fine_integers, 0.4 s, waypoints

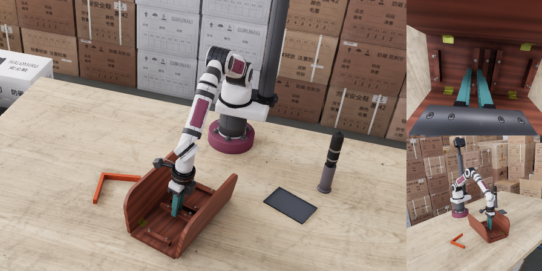R 466 -70 49, -3 -8 -100, -96 29 1, 12. Camera 1606 226 1195, -79 -16 -59, -25 97 7
46614,-6986,4905,18258,-24604,729,1206

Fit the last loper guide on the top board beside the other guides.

46614,-6976,4049,18284,-24624,750,0
